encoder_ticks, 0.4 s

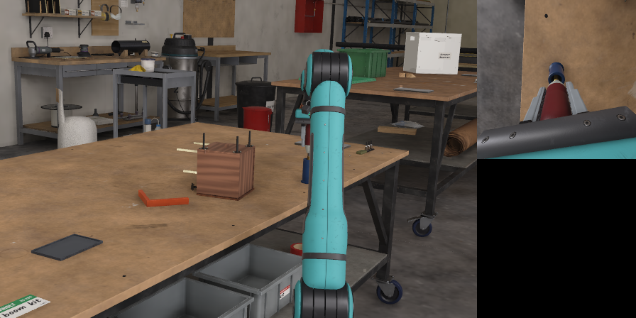R joints 61 18 83 0 79 5, 434 -678 144, 0 0 -100, 91 41 0, 35. Base. Camera -501 1337 555, 51 -83 -21, -85 -53 3
2744,2250,2997,2052,2948,2102,35,0,0,2048

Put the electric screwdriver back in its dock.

2744,2251,3006,2052,2936,2102,0,0,0,2048
